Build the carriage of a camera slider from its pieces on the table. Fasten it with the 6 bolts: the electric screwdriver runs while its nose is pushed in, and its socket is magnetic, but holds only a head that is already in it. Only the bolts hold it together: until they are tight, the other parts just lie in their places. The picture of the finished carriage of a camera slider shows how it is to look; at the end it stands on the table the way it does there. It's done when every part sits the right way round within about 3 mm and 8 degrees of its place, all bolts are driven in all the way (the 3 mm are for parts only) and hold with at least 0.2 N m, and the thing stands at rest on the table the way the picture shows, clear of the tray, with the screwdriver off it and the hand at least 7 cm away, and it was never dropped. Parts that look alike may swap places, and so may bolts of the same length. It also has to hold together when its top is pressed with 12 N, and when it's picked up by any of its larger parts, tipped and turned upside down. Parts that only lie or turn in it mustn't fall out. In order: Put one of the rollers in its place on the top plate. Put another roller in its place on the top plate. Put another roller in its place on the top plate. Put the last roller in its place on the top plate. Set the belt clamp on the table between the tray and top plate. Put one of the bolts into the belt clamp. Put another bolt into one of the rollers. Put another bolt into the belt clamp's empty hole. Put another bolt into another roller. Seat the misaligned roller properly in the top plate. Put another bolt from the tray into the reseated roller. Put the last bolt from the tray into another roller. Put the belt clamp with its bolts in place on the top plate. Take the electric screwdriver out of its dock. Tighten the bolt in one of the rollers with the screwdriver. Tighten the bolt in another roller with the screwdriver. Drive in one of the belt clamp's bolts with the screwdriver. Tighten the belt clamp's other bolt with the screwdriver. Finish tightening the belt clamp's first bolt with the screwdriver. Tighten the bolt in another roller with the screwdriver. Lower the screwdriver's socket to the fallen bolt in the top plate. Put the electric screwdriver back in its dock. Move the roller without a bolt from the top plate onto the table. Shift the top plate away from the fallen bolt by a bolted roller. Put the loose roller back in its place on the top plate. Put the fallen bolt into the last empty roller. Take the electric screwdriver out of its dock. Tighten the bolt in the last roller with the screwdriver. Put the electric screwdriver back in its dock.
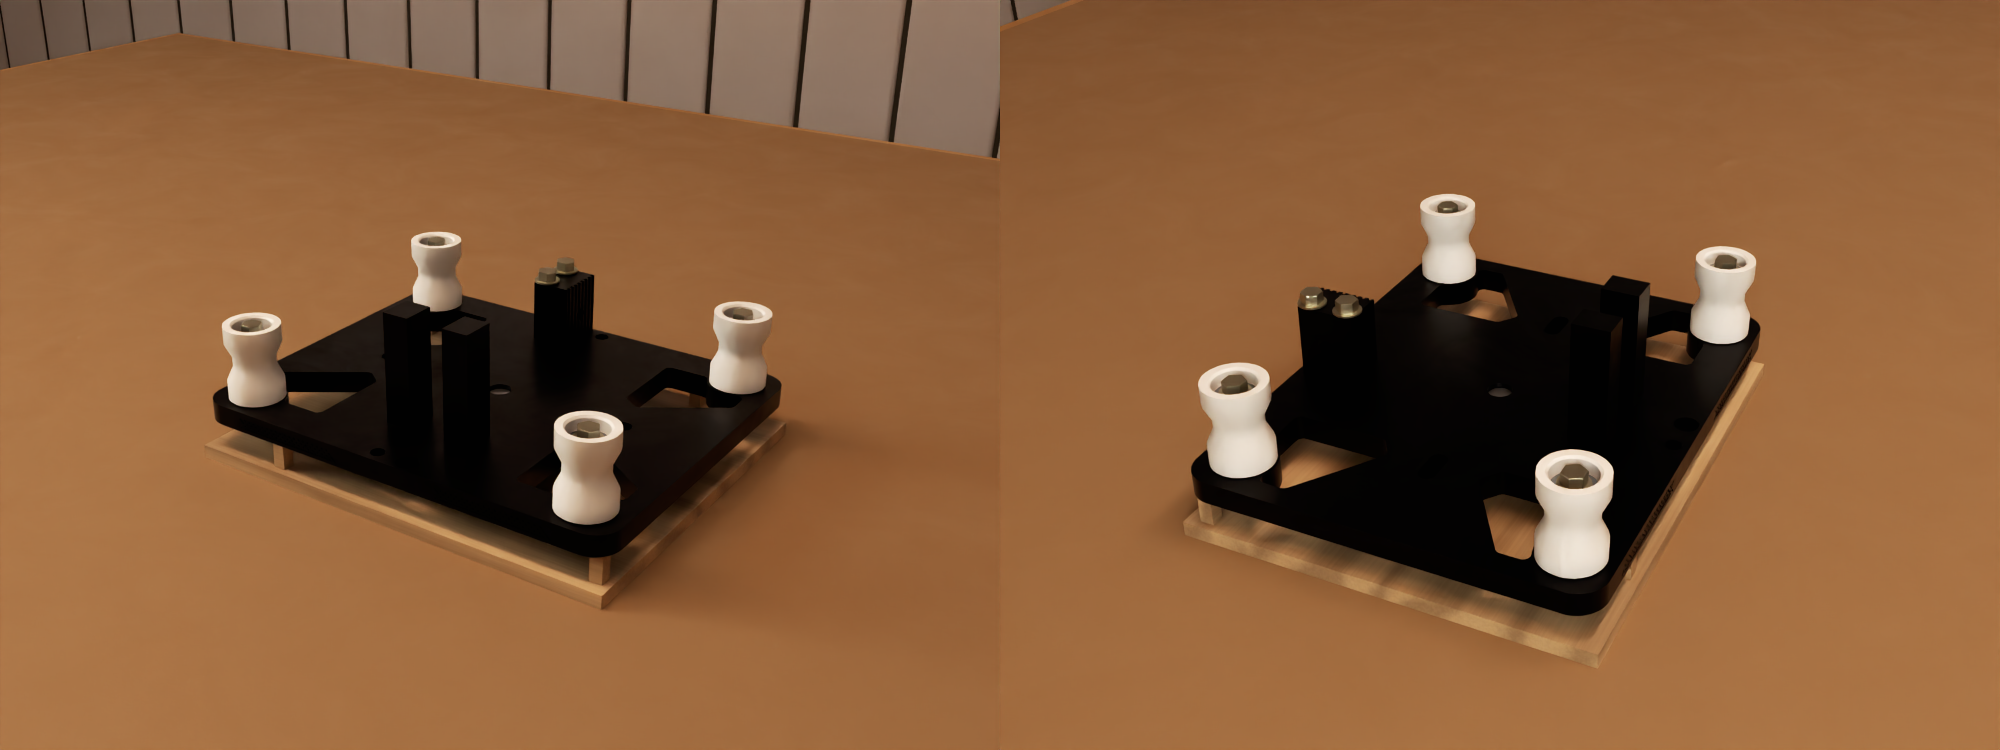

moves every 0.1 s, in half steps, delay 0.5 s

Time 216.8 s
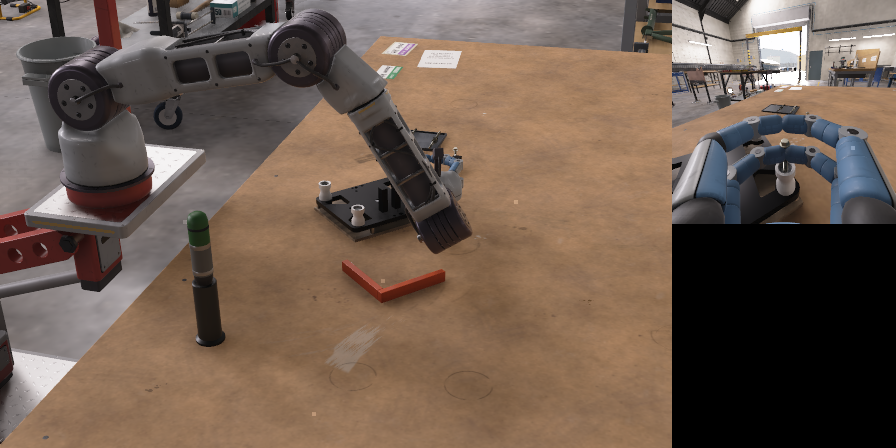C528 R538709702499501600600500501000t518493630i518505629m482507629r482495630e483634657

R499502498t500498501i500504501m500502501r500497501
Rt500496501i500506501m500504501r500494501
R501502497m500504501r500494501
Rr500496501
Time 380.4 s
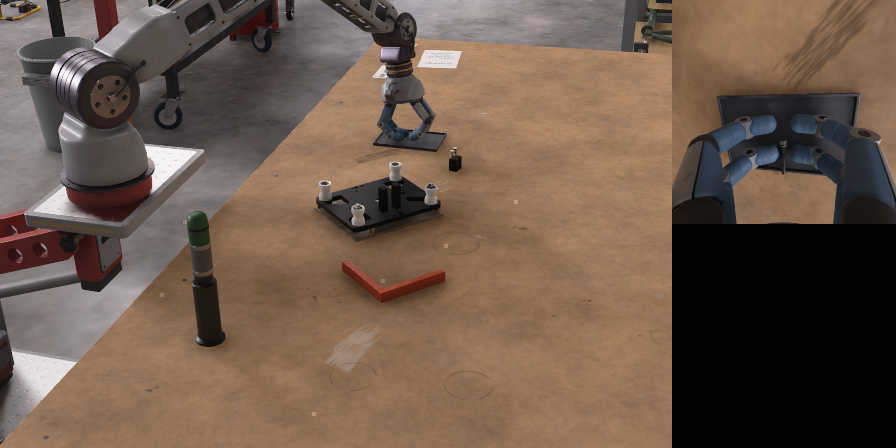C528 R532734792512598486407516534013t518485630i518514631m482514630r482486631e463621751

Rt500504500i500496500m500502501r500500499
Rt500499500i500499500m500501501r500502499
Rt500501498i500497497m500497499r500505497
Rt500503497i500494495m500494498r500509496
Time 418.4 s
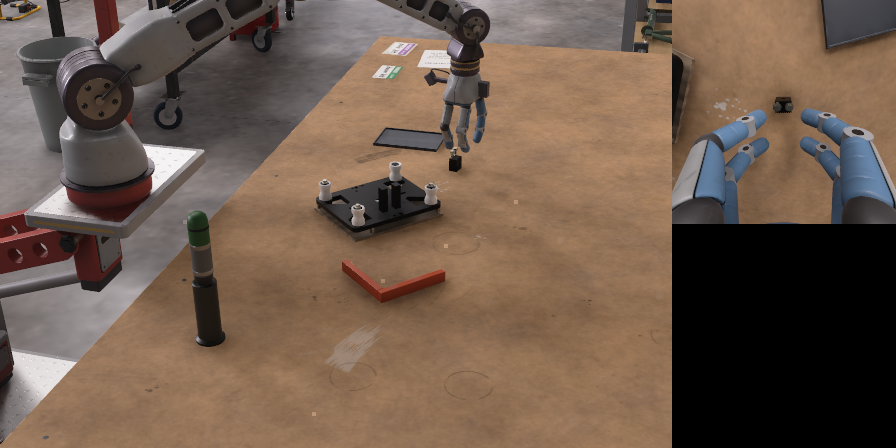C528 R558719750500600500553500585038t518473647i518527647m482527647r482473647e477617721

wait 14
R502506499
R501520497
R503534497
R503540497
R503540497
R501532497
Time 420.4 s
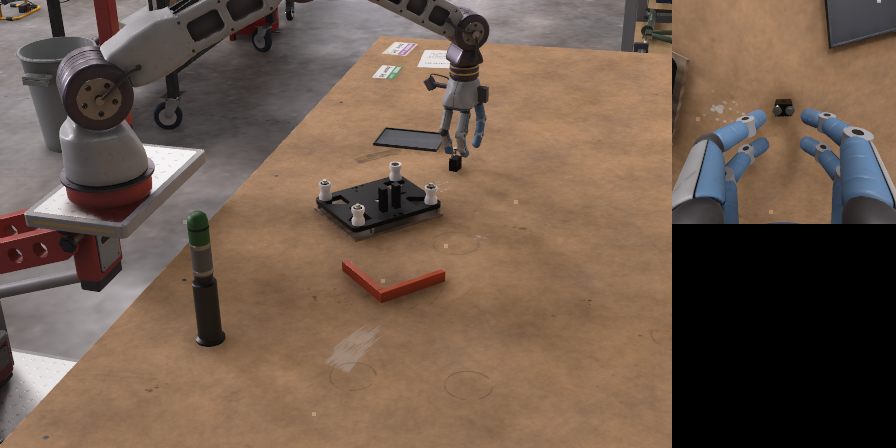C528 R558719750500600500553500585038t518473647i518527647m482527647r482473647e477617721

R500520500
R500510500
hold
hold
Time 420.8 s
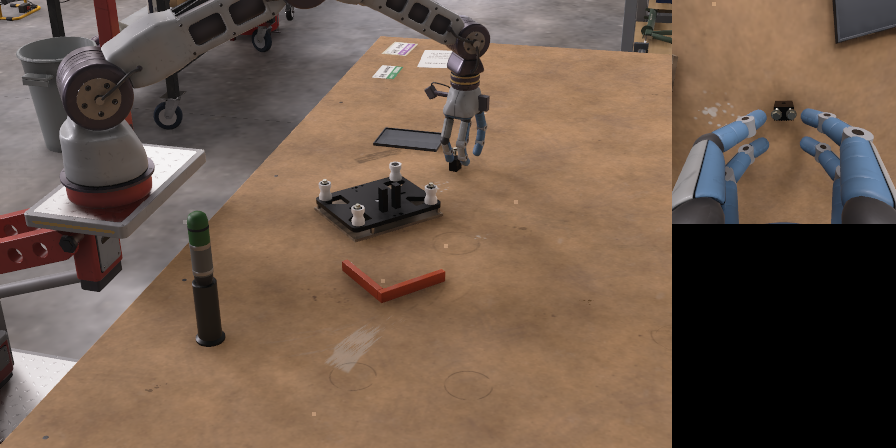C528 R559726750500600500553500585038t518473647i518527647m482527647r482473647e479622722

Rt500504500i500496500m500496500r500504500
Rt500506500i500495500m500495500r500505500
Ri500495500m500495500r500505500
Rt500506500i500495500m500495500r500505500
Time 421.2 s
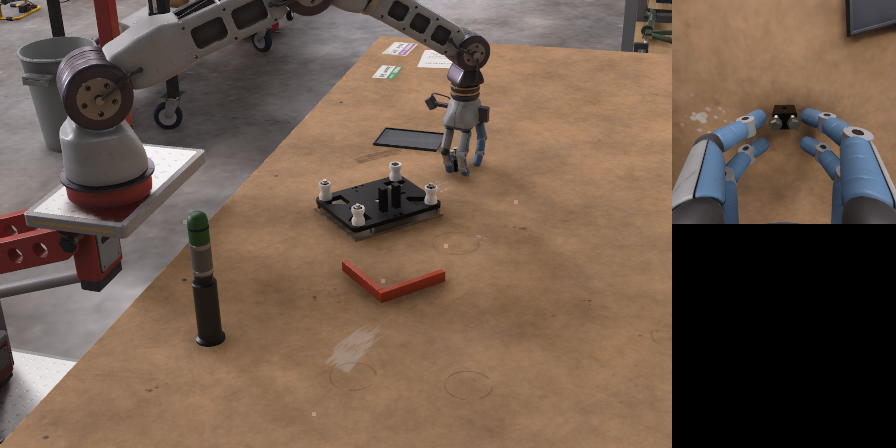C528 R559730750500600500553500585038t518473647i518527647m482527647r482473647e479623722

Rt500506500i500495500m500495500r500505500
Rt500506500i500495500m500495500r500505500
Rt500506500i500495500m500495500r500505500
Rt500500499i500500499m500495500r500505500
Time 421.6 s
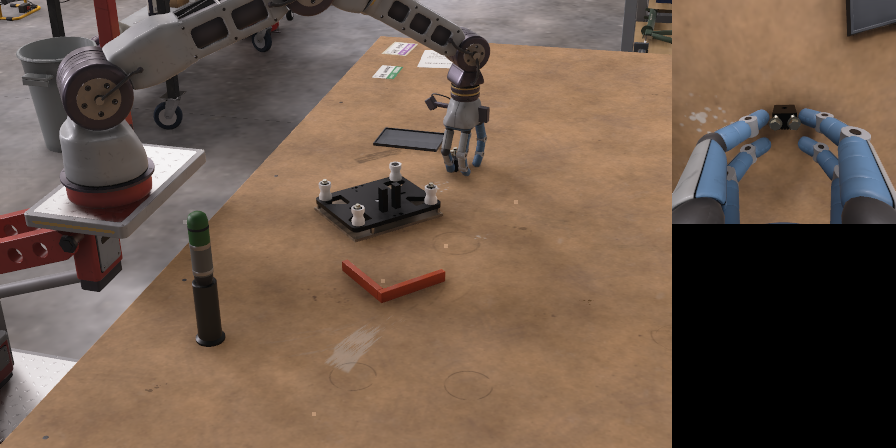C528 R559730750500600500553500585028t518478647i518523647m482523647r482477647e479623722

Rt500500499i500500499m500495500r500505500
Rm500495500r500505500
Rm500495500r500506500
Rm500495500r500506500
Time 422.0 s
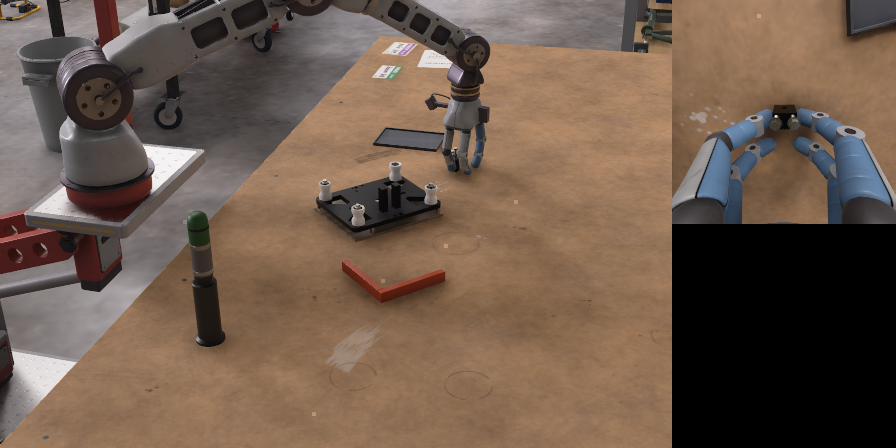C528 R559730750500600500553500585021t518483647i518520647m482517647r482483647e479623722

Rm500494500r500506500
Rm500494500r500506500
Rt500502499i500497499m500497498r500503498
Rt500508497i500488496m500490494r500511494
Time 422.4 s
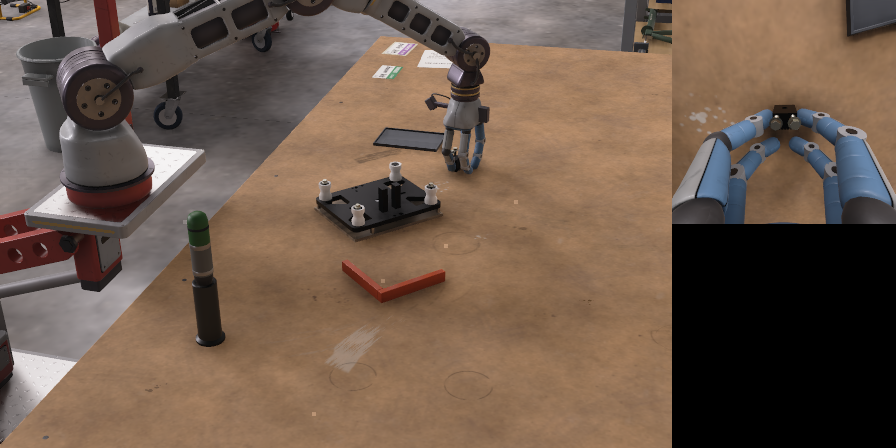C528 R559730750500600500553500585022t518482647i518521647m482512647r482488647e479623722

Rt500514494i500480492m500482489r500518489
Rt500516493i500477490m500479488r500521488
Ri500478491m500480489
hold
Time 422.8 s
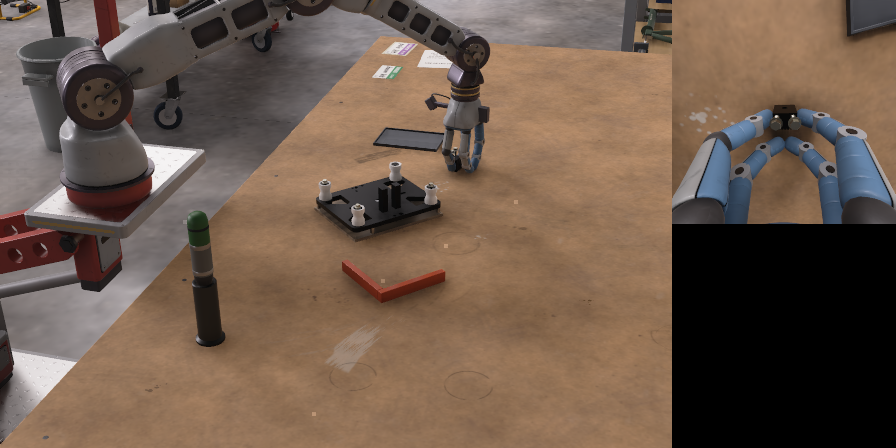C528 R559730750500600500553500585022t518482647i518521647m482507647r482494647e479623722

hold
hold
hold
hold
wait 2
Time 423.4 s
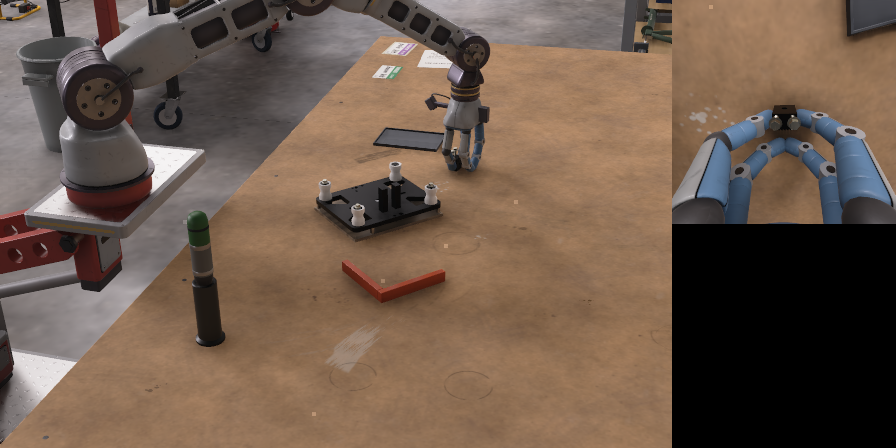C528 R559730750500600500553500585018t518484646i518518646m482506645r482495645e479623722

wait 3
R500498500
R500482500
R498464501
R494438500500494500500
R485422494500484500500i500481492
R470424485500474500500
R455442473498466501500
R444462464499462503500
R436474460501460502500
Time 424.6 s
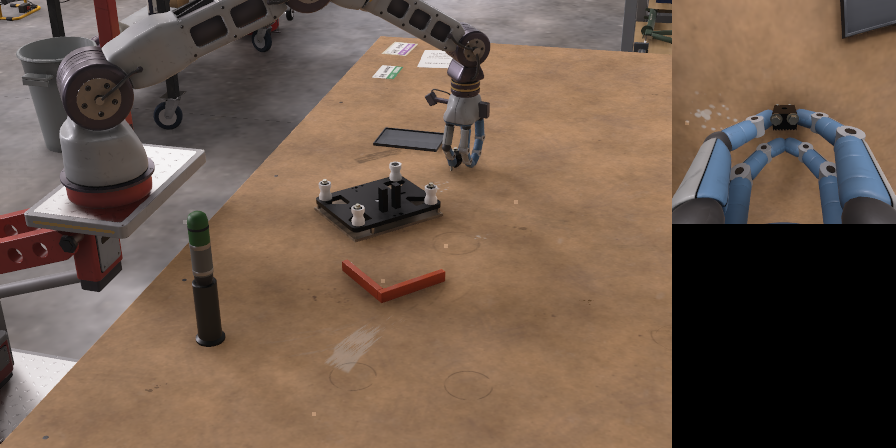C528 R559725750500600500552500585015t518486645i518517645m482505645r482496645e478619721

R432482460500460500500
R430484460500460500500
R430488460500460500500
R431490458501460502500
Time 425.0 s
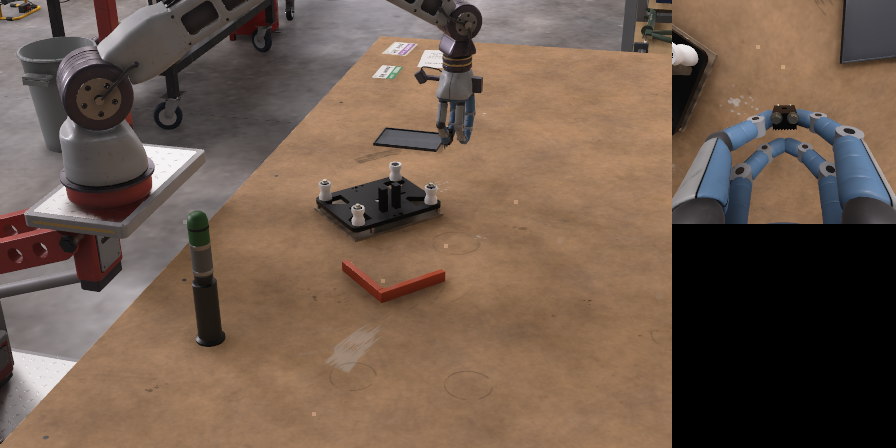C528 R552711746501600500534500594015t518486645i518517645m482505645r482496645e471603718

R429490459499460503500
R429494459498460501500
R428498461500460500500
R428506461501462502500
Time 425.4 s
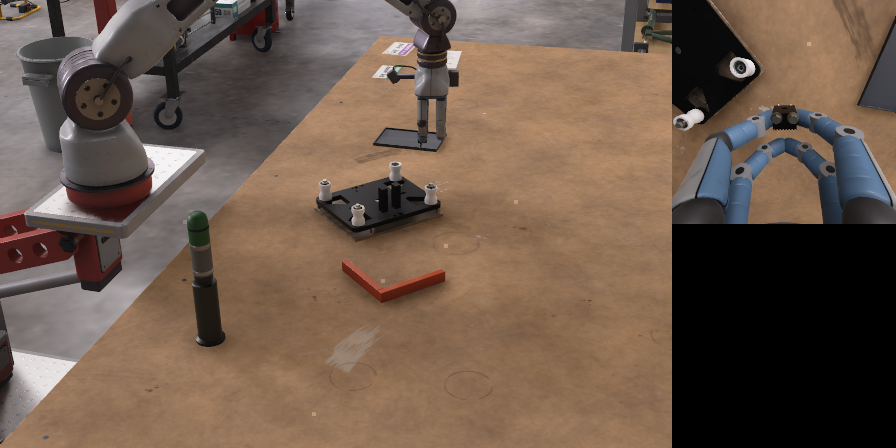C528 R537708738501600500506500600015t518486645i518517645m482505645r482496645e462590713

R428518463499464503500
R430528467498466501500
R449538475500476500500
R471544484500488500500
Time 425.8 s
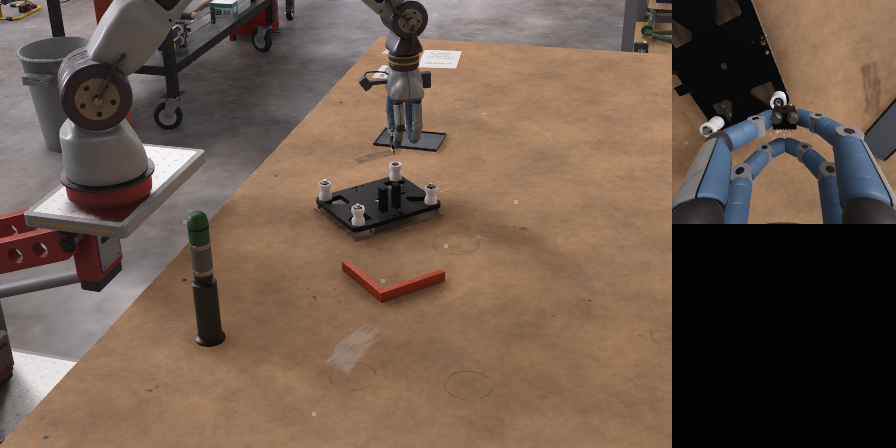C528 R523706729501600500477500597015t518486645i518517645m482505645r482496645e453580708

R489542491
R494534496
R499520498
hold
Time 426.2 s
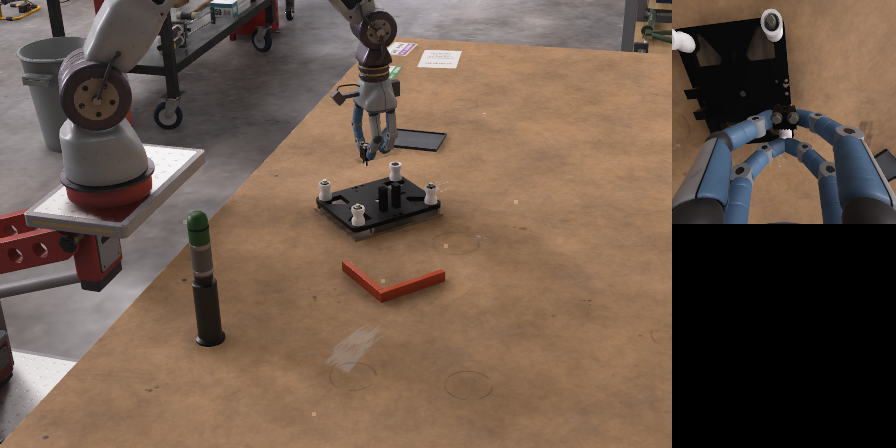C528 R508710722500600500453500588015t518486645i518517645m482505645r482496645e449576705

hold
hold
hold
hold
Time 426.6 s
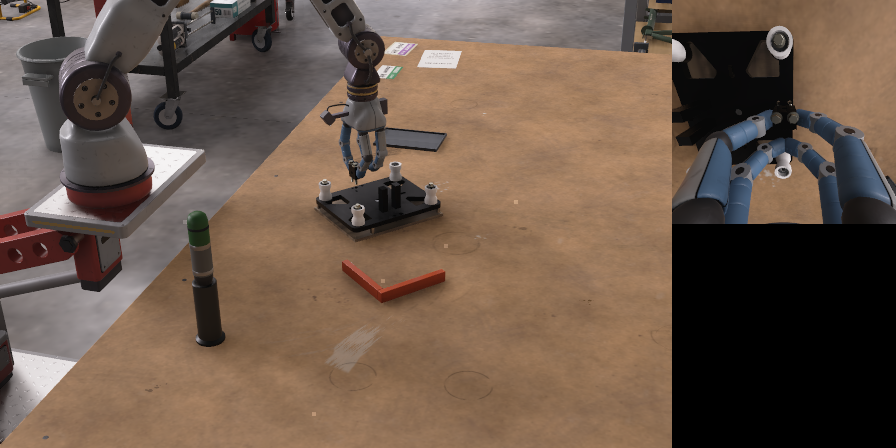C528 R506718720500600500451500587015t518486645i518517645m482505645r482496645e452579706

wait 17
R502502499
R502506499504500501500
R502510499
R499508498
R500508500
R499508498
R502510499
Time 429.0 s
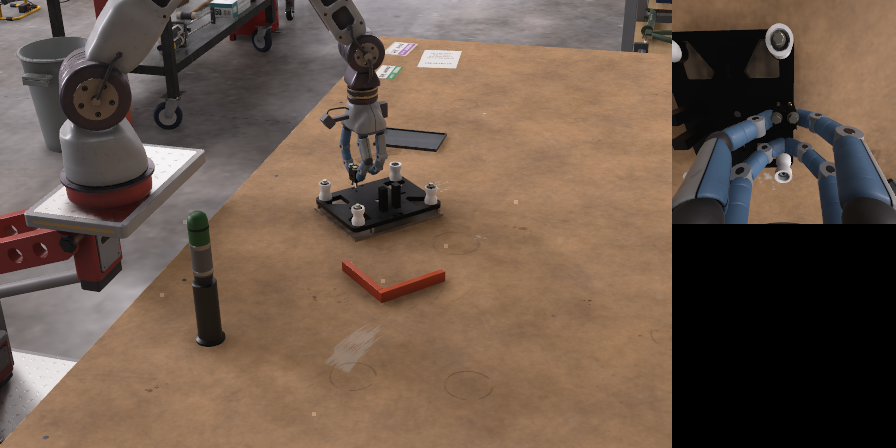C528 R506719720500600500451500587015t518486645i518517645m482505645r482496645e453579706

R500508500
R500508500
R498508501
hold
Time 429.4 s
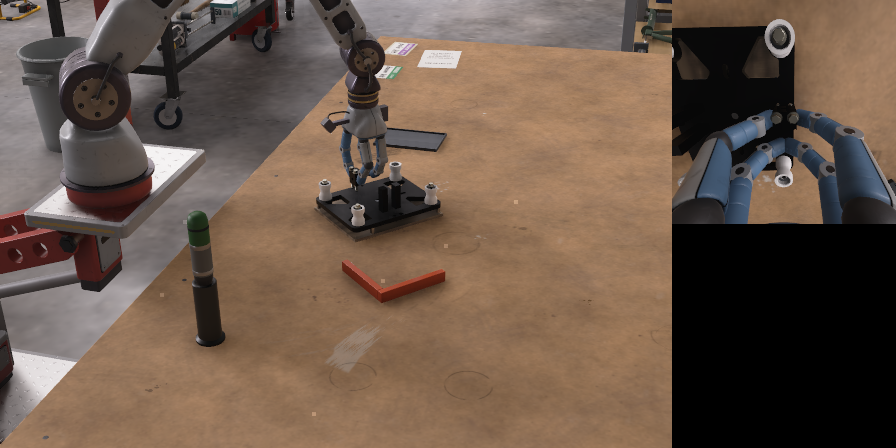C528 R506721720500600502451498587015t518486645i518517645m482505645r482496645e454580706

R500504500
R499504498
hold
hold
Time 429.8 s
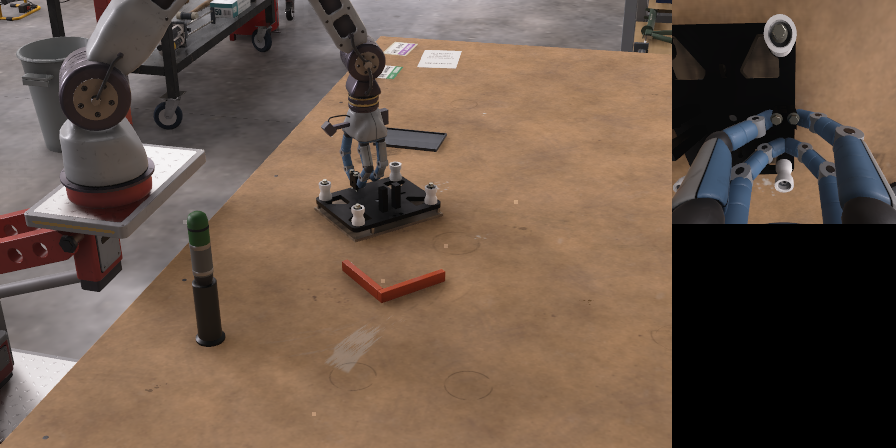C528 R506722720500600502451498587015t518486645i518517645m482505645r482496645e455581706

hold
R500500500
hold
hold
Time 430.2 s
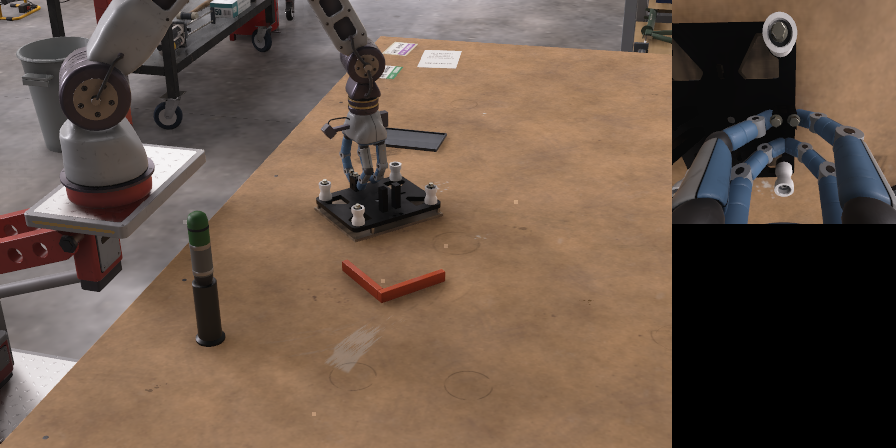C528 R506723720500600502451498587015t518486645i518517645m482505645r482496645e455582706

hold
hold
hold
hold
hold
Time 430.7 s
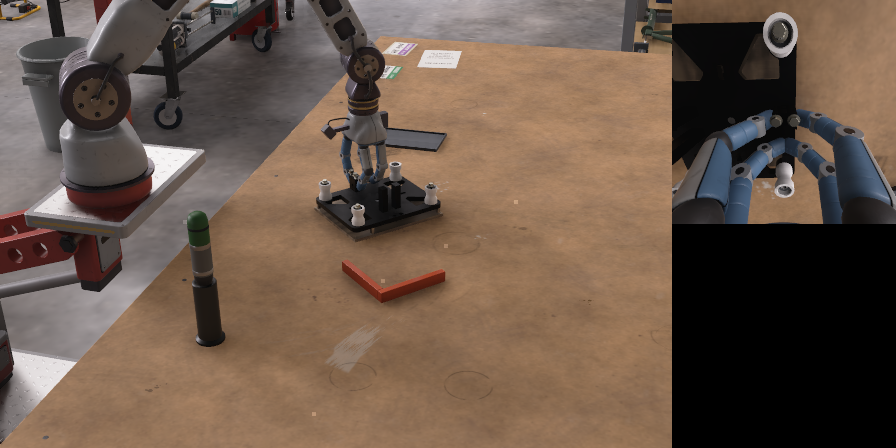C528 R506723720500600502451498587015t518486645i518517645m482505645r482496645e455582706

hold
hold
hold
hold
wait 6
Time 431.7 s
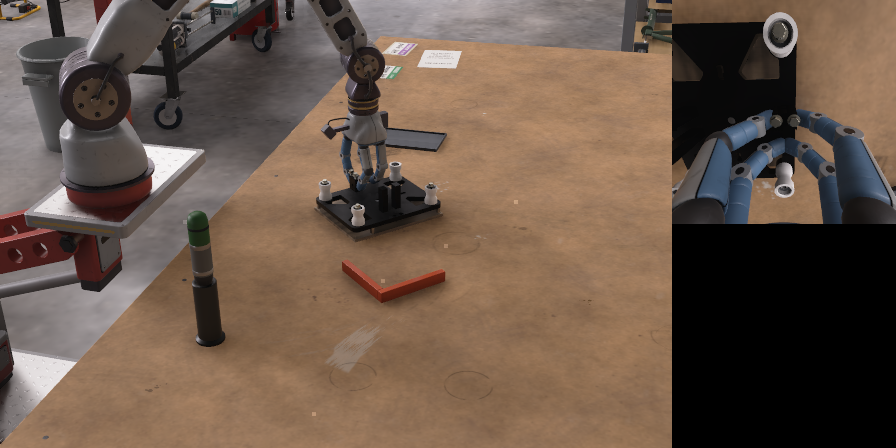C528 R506723720500600502451498587015t518486645i518517645m482505645r482496645e455582706

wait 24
R501502502
hold
hold
Rt500512495
hold
hold
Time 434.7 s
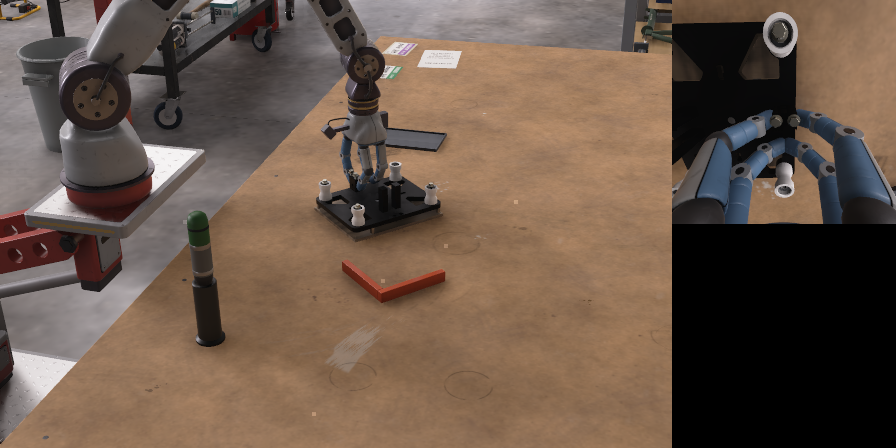C528 R506723720500600502451498587015t518486645i518517645m482505645r482496645e455582706

hold
hold
hold
hold
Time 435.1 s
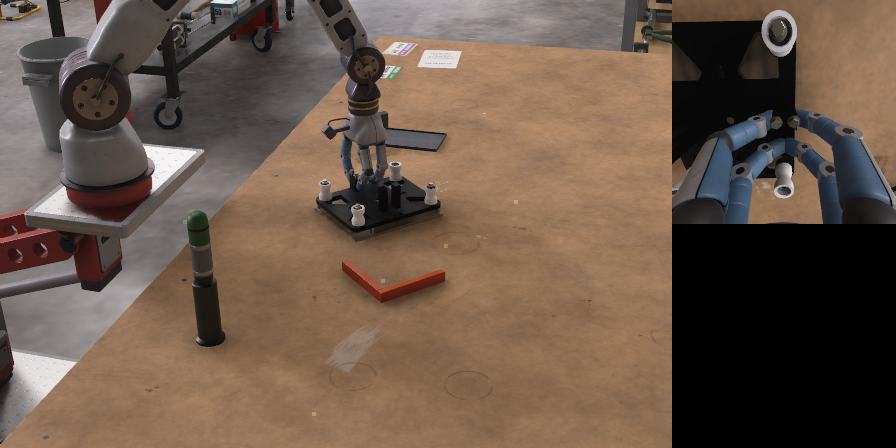C528 R506724720500600502451498587012t518487645i518515645m482504644r482497645e455582706

hold
hold
hold
hold
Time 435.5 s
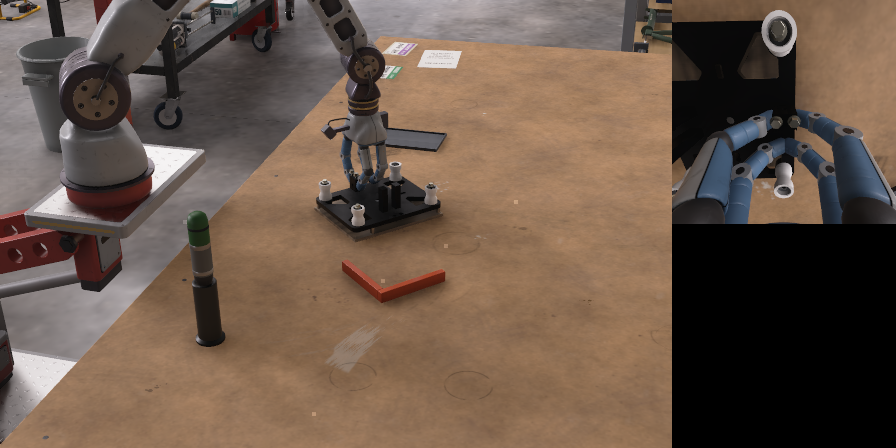C528 R506724720500600502451498587012t518487645i518515645m482504644r482497645e455582706

hold
hold
hold
hold
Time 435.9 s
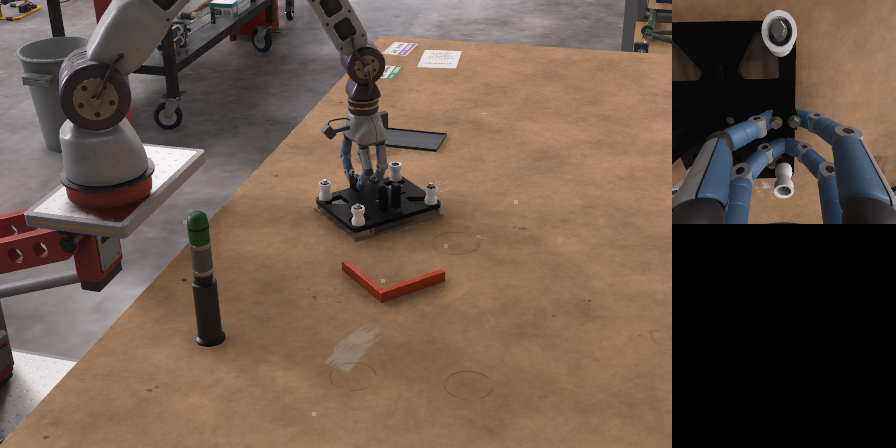C528 R506724720500600502451498587012t518487645i518515645m482504644r482497645e455582706

hold
hold
hold
hold
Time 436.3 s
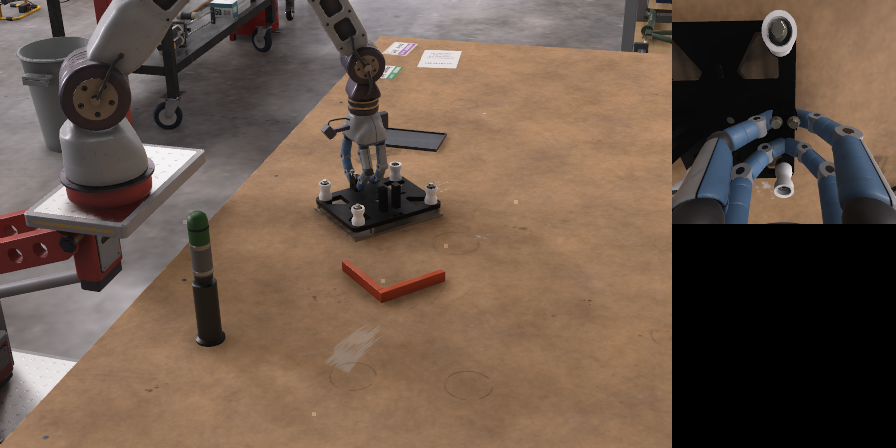C528 R506724720500600502451498587012t518487645i518515645m482504644r482497645e455582706

hold
hold
hold
hold
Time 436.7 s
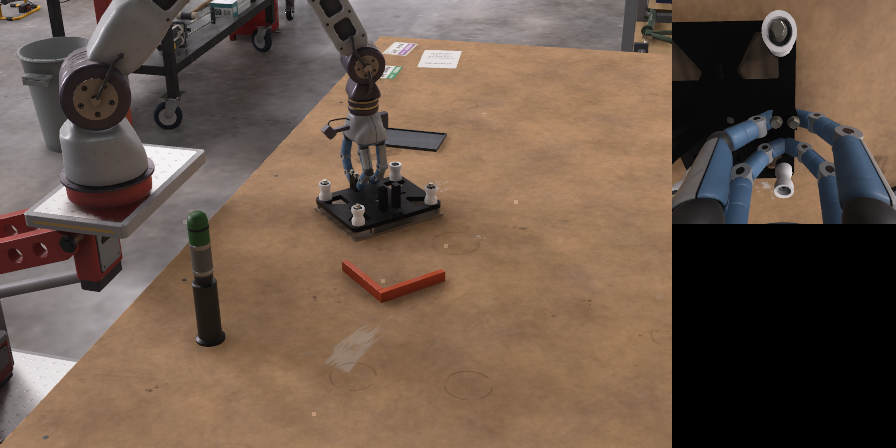C528 R506724720500600502451498587012t518487645i518515645m482504644r482497645e455582706

hold
hold
hold
hold
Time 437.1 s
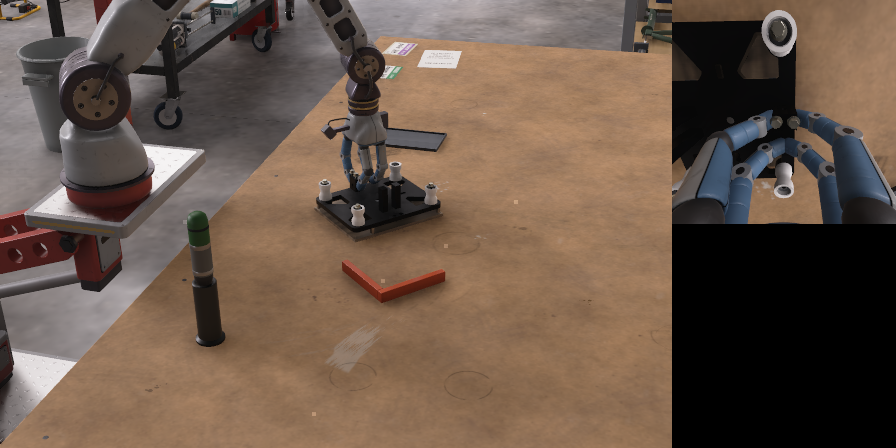C528 R506724720500600502451498587012t518487645i518515645m482504644r482497645e455582706

hold
hold
hold
hold
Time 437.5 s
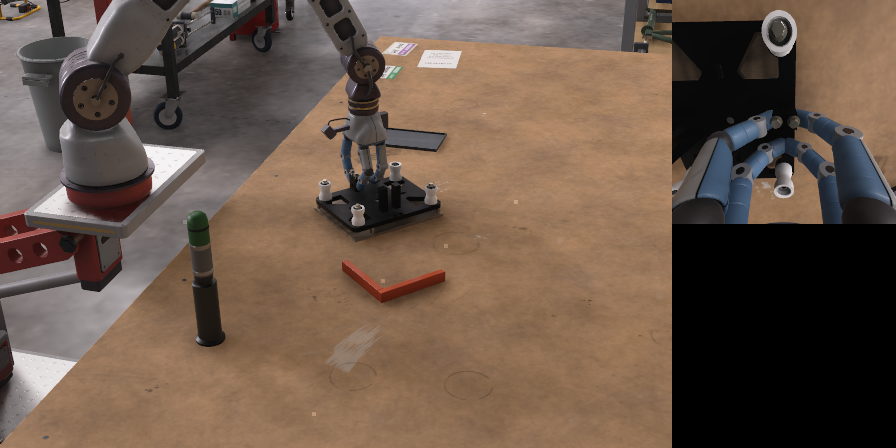C528 R506724720500600502451498587012t518487645i518515645m482504644r482497645e455582706

Rt500511496i500484494m500483492r500517491
Rt500505498i500493497m500492496r500508496
Rt500499500i500500501m500500501r500501500
Ri500501500m500501500r500499500
R500502500t500499500i500501500m500502500r500498500
Rt500499500i500501500
Rt500497500i500502500m500503500r500497500
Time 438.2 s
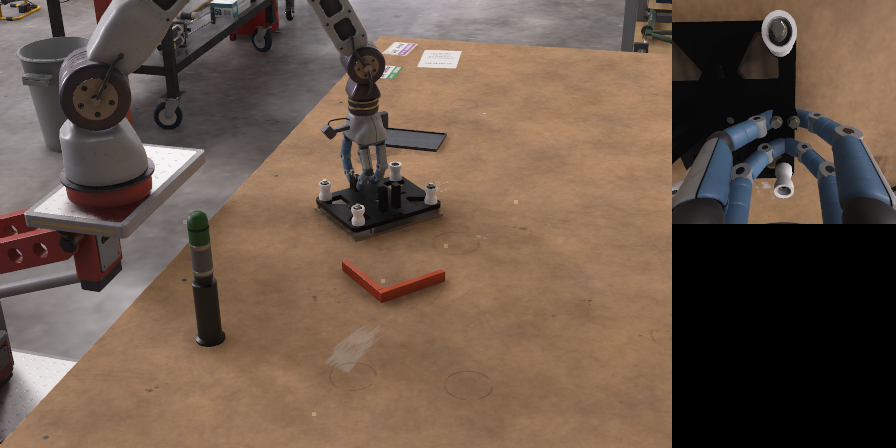C528 R506724720500600502451498587012t518487645i518515645m482504645r482497645e455582706

Rt500493500i500507500m500509500r500491500
Rt500489501i500511501m500516501r500483501
Rt500489501i500511501m500517501r500482501
Rt500494501i500507501r500486501
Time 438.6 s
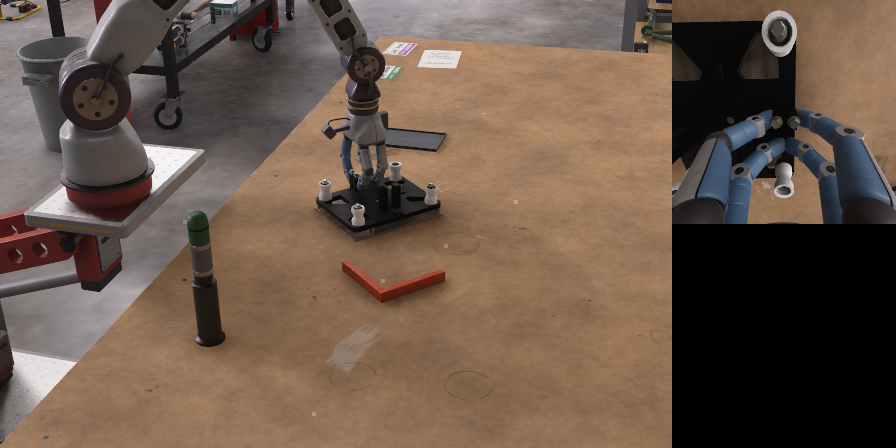C528 R506724720500600502451498587016t518485645i518517645m482507645r482495645e456582706

hold
Ri500499500m500503500
R500488500
R501468502i500498500
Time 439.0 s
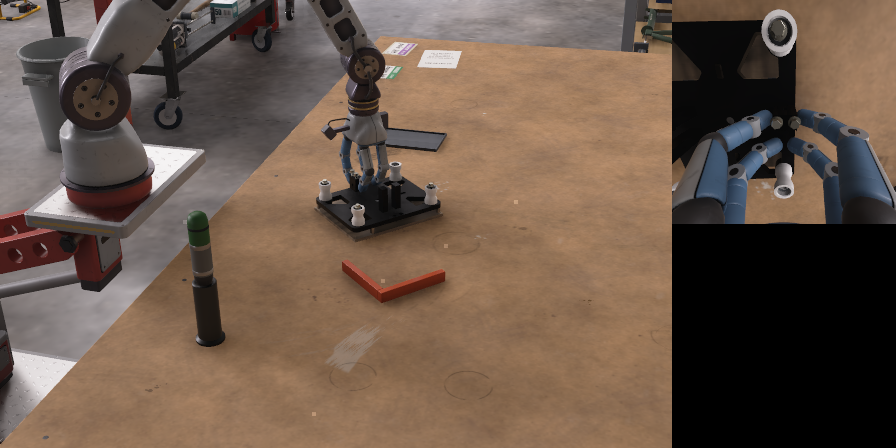C528 R506724720500600502451498587032t518477646i518525646m482517646r482484646e456582706

R499442503i500498500
R498422501
R490412482500504500500
R479412456501506502500t500499500i500501500m500502500r500498500
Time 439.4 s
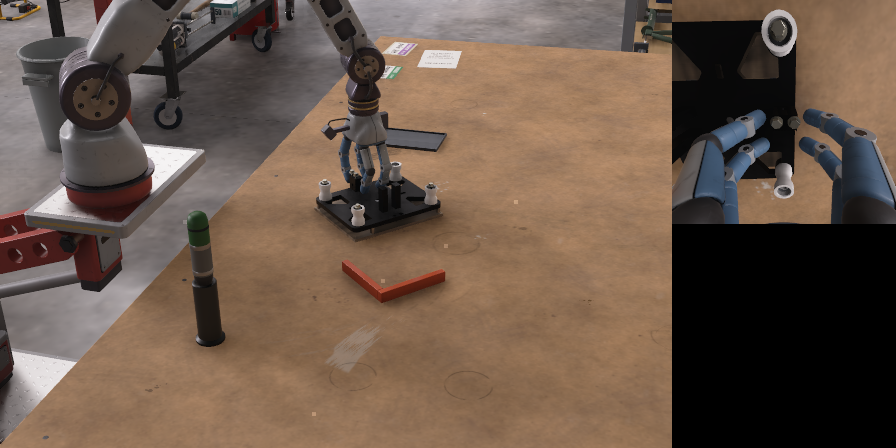C528 R506724720500600502451498587040t518473646i518529646m482526646r482474646e455582706

R467422433501510502500t500496500i500504500m500504500r500495500
R460436420500512500500
R454452414498514501500m500503500
R454464414498514501500
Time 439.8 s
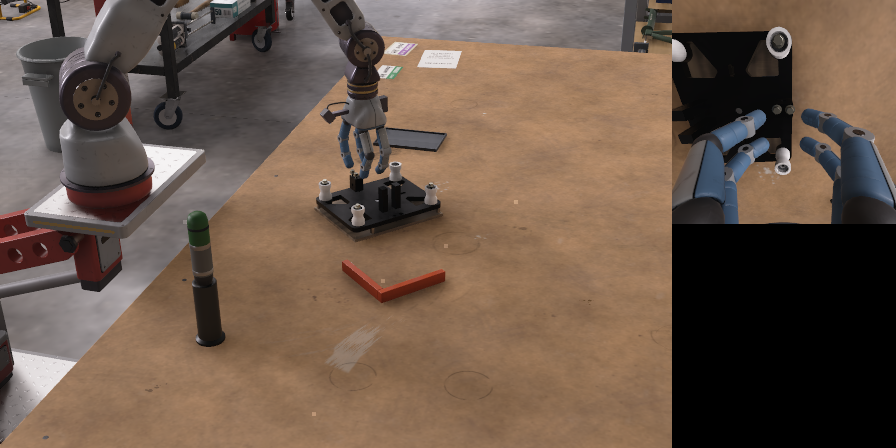C528 R506711720500600502451498587038t518473646i518527646m482527646r482474646e446574703

R454470414498514501500
R451470411498514501500
R449472405498514501500
R447476400499514503500
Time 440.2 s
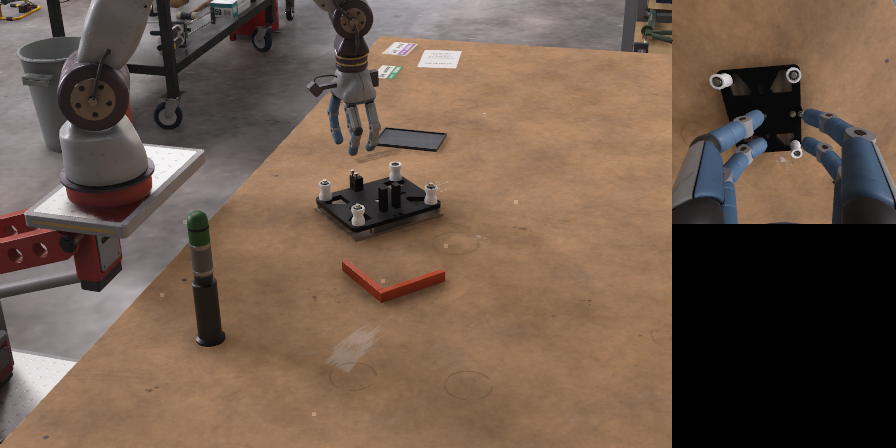C528 R499696706501600502458498591045t518469647i518530646m482530646r482470646e431564694

R447476400499514503500
R450470403498514501500
R452468407498514501500
R452470407498514501500
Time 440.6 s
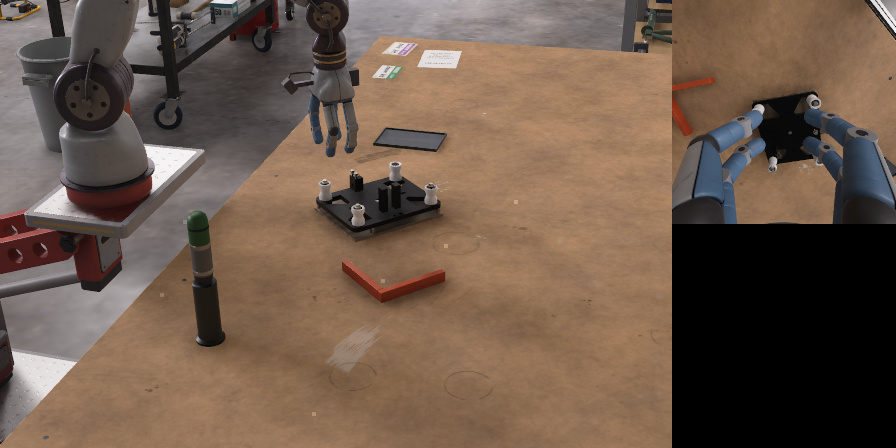C528 R489689687501600502467499594046t518469647i518531646m482531646r482469646e420559687

R449470405498514501500
R446470402498514501500
R446470402498514501500
R447468404498514501500
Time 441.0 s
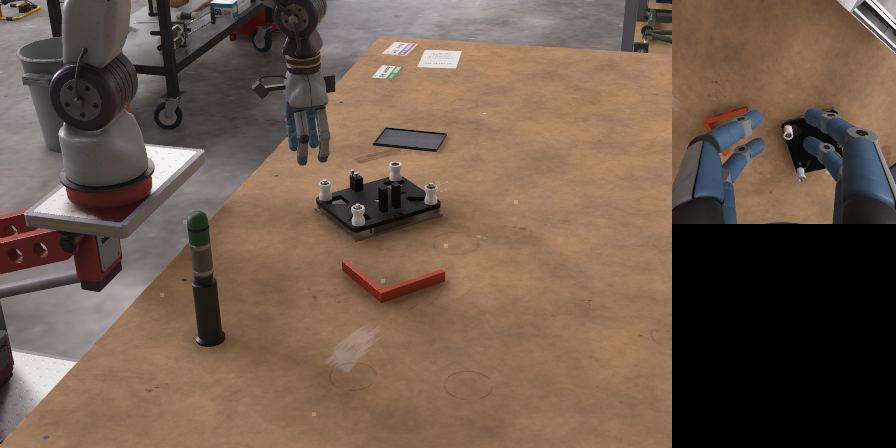C528 R478683667501600502477499597046t518469647i518531646m482531646r482469646e409556682

R450466407498512501500
R452464407499512503500
R453466406499514503500
R453468406498514501500
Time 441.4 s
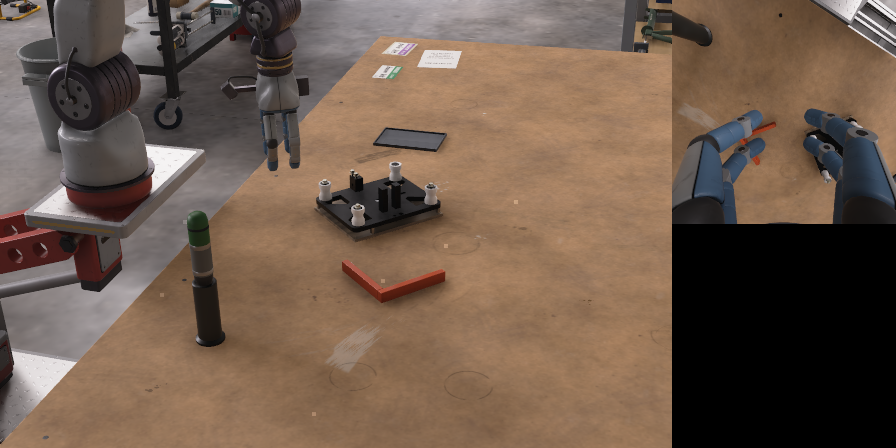C528 R467677647501600502487499599046t518469647i518531646m482531646r482469646e401555680

R453474404496514501500
R452478402496512501500
R456490407498510501500
R457500417
